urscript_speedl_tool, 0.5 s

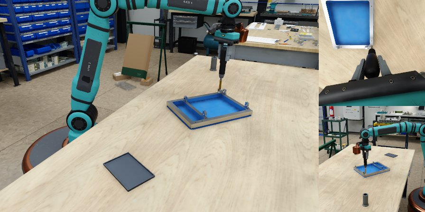R 311 310 1159, -1 100 -1, -59 0 81, 35. Base. Camera 518, 0 44 90, 100 0 0

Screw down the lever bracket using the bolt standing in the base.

speedl(in_tool([0.000, 0.002, 0.011, 0.00, 0.00, 0.00]), a=5)
rq_move(255)
set_base([0.000, 0.000, 0.000])
